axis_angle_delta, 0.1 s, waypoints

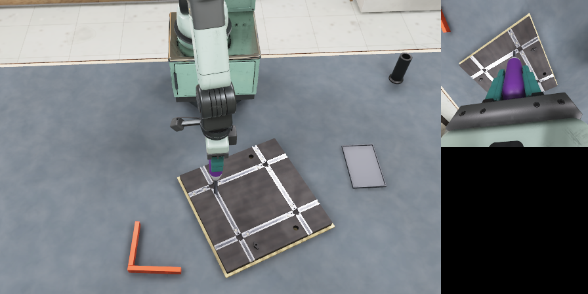R 401 -10 181, 0 0 -100, -100 -4 0, 34. Camera 1001 -31 1071, -58 3 -81, 5 100 0

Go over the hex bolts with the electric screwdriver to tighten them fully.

position: 0.0 0.0 -0.3; rotation: 0.66 -0.66 -0.34 0.4; gripper: 2.5
